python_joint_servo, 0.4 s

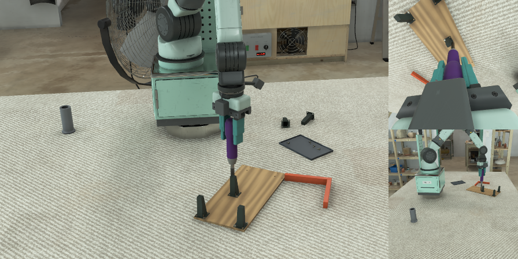R joints -30 40 -18 106 18 37 49, 455 100 177, 0 0 -100, -75 -67 0, 35. Camera 1819 -7 840, -91 0 -42, 3 100 -4
arm.servo_j([-0.518, 0.693, -0.312, 1.857, 0.318, 0.643, 0.850])
arm.gripper.move(0.035)

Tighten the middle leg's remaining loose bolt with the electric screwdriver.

arm.servo_j([-0.516, 0.699, -0.310, 1.859, 0.321, 0.635, 0.848])
arm.gripper.move(0.025)
